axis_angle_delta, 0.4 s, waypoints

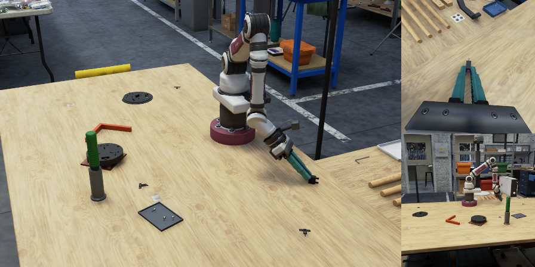R -65 390 788, -51 49 -71, 70 72 0, 11. Camera 764 1471 1605, -35 -82 -45, -92 40 -1

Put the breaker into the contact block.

position: 0.5 0.1 3.2; rotation: 0.40 -0.92 0.00 1.2; gripper: 0.0
